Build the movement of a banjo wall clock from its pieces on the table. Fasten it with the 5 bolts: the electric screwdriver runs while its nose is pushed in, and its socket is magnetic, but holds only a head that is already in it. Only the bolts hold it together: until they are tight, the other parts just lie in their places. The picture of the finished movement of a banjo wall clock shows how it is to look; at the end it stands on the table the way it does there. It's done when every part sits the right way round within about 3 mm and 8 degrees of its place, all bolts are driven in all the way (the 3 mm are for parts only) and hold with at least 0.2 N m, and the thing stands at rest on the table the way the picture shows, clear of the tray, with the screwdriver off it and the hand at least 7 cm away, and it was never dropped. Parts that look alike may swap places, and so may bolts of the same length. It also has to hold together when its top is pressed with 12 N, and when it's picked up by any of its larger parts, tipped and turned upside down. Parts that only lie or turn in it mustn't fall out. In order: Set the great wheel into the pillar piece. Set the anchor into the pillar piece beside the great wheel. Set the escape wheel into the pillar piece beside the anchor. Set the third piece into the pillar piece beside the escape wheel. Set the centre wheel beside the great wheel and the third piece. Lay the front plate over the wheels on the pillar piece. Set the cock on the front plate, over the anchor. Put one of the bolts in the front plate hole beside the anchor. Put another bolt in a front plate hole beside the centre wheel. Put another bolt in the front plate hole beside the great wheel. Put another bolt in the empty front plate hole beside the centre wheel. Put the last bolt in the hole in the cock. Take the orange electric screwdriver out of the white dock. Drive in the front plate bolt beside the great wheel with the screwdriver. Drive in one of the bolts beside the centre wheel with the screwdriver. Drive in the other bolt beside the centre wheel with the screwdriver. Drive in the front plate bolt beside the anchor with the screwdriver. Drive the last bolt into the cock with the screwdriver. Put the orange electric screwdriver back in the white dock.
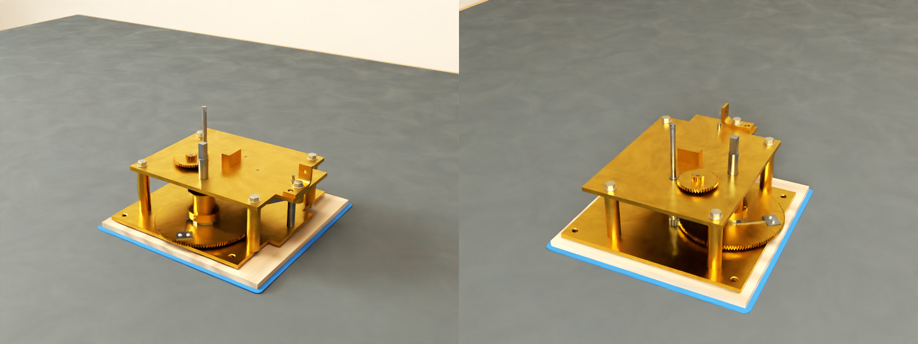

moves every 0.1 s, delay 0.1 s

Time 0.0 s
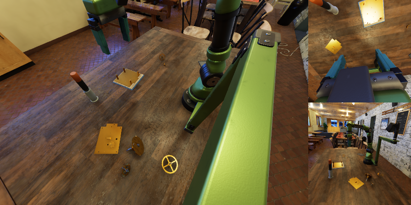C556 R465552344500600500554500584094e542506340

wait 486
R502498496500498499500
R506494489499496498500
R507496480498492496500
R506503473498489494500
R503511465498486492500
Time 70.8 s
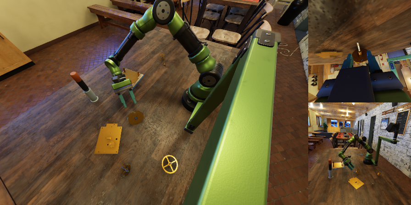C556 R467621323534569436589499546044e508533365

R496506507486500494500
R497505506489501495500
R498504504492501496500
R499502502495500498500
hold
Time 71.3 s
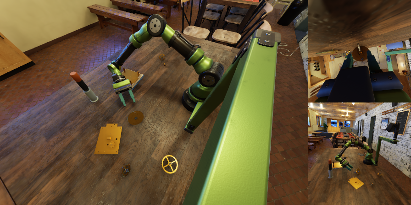C556 R465624326540547422589500546044e503548374

hold
hold
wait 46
R500501498500500500491
R503504492500500499500
R507508485499500499478
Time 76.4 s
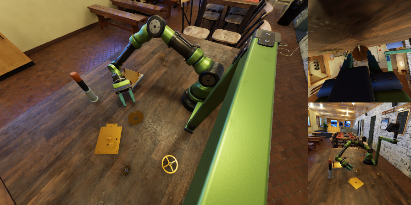C556 R465625326541547421589500546044e502549374

R510512480
R510513479
R508510482
R506507488
R503504494
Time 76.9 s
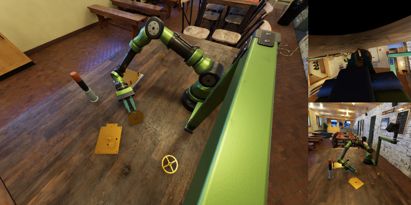C556 R470630316541545421589500546022e501549372

hold
R500501499
R501501499
R501501498
hold
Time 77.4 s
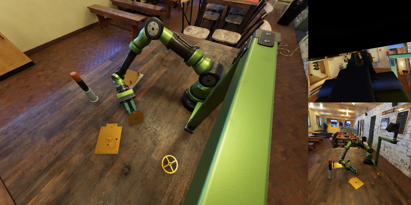C556 R471631315541545421589500546022e500549371

R500501498
R501501498499500500478
R501501499
hold
hold
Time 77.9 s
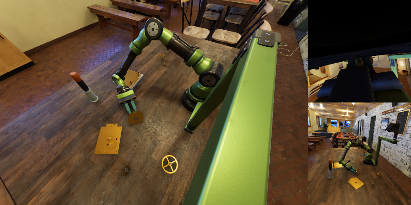C556 R471632314541545421589500546022e500550371

hold
hold
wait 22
R500495500
R501487500
R500474500502500499500
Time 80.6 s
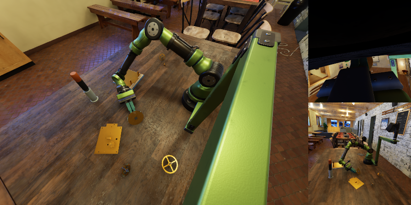C556 R471631314541545421589500546007e500549371

R497463502503500499500
R494459505507501499500
R492462510513502499500
R492469514516502499500
R491477516517502499500
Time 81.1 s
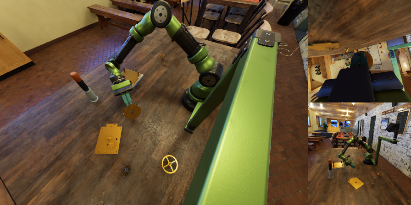C556 R469614316540554426590494544007e507535366

R491484517517503498500
R490488517517503498500
R490490518518503499500
R491491518518503499500
R491493518517503499500
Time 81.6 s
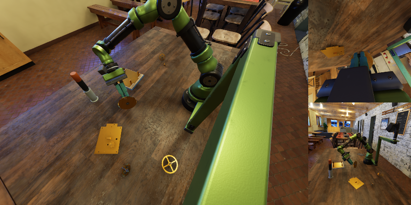C556 R464605326538575446591479535007e512527358

R491494518517504499500
R491495518517504499500
R492496518517504499500
R493497518517504500500
R493497518518504500500
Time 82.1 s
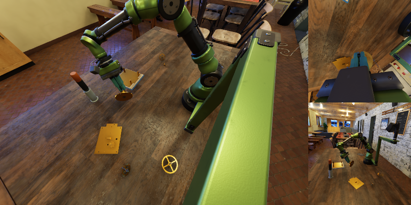C556 R460602335536588470593468519007e512525352

R494497518518505500500
R494497518517505500500
R494497520517504500500
R493499520517504500500
R494499520517505500500
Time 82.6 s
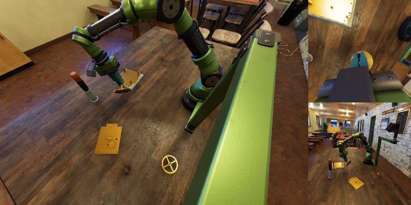C556 R456601346535594498594465500007e511525346

R495499521517505500500
R495499521518504501500
R495499520518504501500
R494500520517504501500
R494501520517504501500
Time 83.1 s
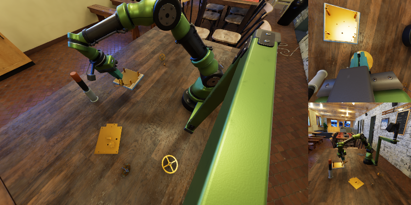C556 R453600357535590526593470481007e508527341

R494501520518504501500e492509494
R495502520518504501500
R497503521517504501500
R498503521517503501500
R497504521518503502500
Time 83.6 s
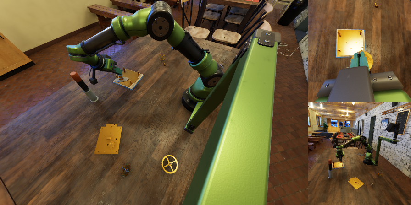C556 R450602368536578551592481466007e503532337

R497506520518503502500
R497509520517503501500
R498511518515502501500
R499512514512501501500
R500512510508501501500
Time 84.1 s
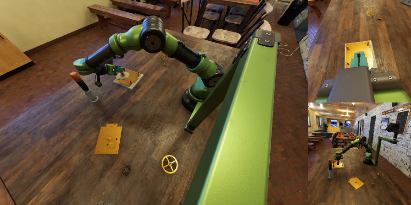C556 R449606379537560571590496457007e498539333

R500509506
R500504502501500500500
hold
hold
R500499500
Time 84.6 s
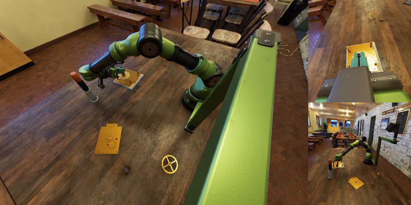C556 R449610381537555575590500456007e496543332

hold
R500499500501500500500
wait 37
R500500500
R500506500
R500514501500501499500
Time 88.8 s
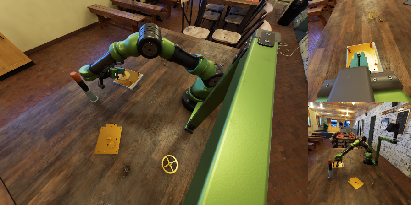C556 R449610381537554576590500456007e496543332

R501519501
R501519501
R500513500
R499506500
R499502500
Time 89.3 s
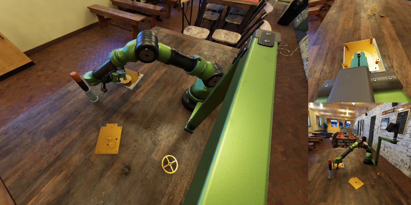C556 R449618382538554575589499455007e494547333

hold
R500500499
R500500499
hold
R500500500
R500500500
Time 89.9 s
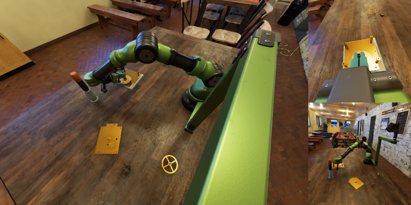C556 R449619382538554575590499455007e493548333

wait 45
R500499500500499501500
hold
hold
hold
hold
hold
hold
hold
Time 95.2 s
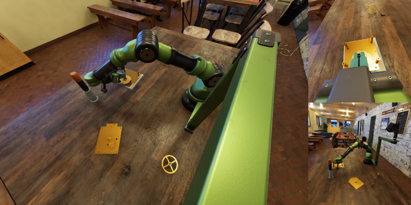C556 R449619382537554575590500456007e494547333

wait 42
R500501500
R500502499
hold
R500501499
R500502500
R500502500
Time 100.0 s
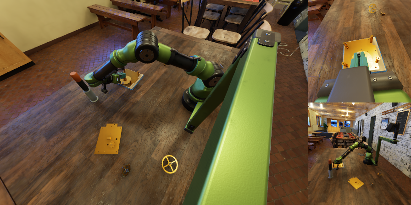C556 R449620381537554575590500456007e494547333

R499501500
R499501500
R500502500
R500502499
R500502499
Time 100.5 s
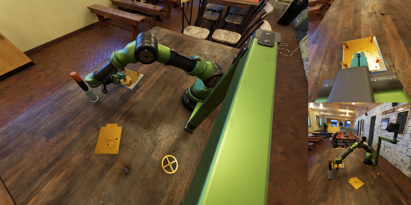C556 R449621381537554575590500456007e493548333

R500503499
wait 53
R500504499
hold
hold
R500503500
hold
hold
hold
hold
hold
hold
hold
Re501501491
hold
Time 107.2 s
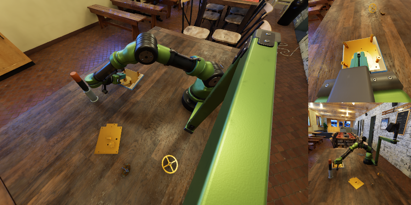C556 R449621381537554576590500456007e493549332

R500503499
hold
hold
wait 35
R501503499499498501500
R501502498499495501500
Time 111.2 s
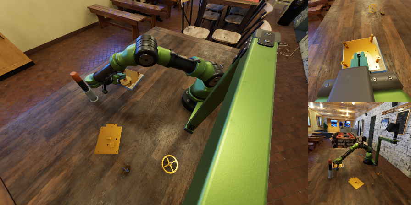C556 R449621381537554576590500456007e493549330

R501501498499493500500
R501501498499493500500
R500501499499499500500
R500501500499507499500
R500501501499513500500
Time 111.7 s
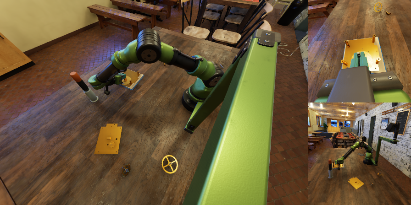C556 R449621381530554579593501464007e495545329

R500502501499514500500
R500501500500506500500
R500501499500495501500
R500500499500492501500
hold
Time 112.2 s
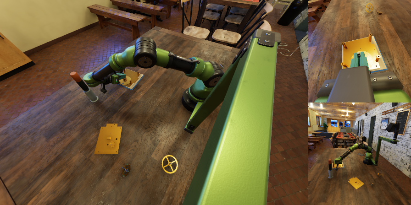C556 R449621381539554574588501453007e493550330

R500501499
hold
hold
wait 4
Re501503487
hold
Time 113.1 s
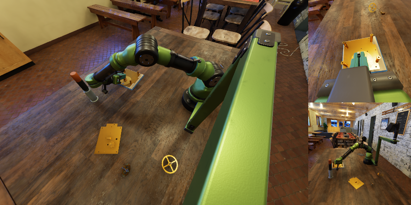C556 R449621381537554576590501456007e493549330

hold
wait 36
R500502499499500500514
R500502499499500500512
hold
hold
